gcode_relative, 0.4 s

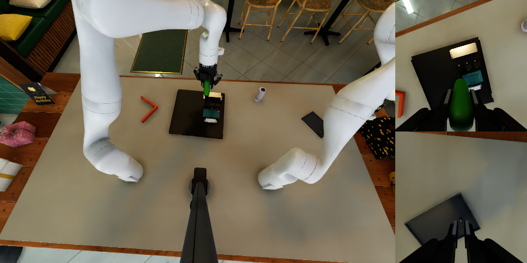R 345 -679 55, 0 1 -100, -100 -8 0, 11. L 460 -14 210, 3 -2 -100, -33 -94 1, 31. Camera -98 3 805, 45 2 -89, 5 -100 0

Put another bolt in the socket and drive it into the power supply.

T1 G91 G1 X-0.7 Y-3.1 Z-3.4 A0.1 B0.0 C-0.6 S11.0
T2 G91 G1 X0.0 Y-0.1 Z0.0 A0.0 B0.0 C0.0 S21.7
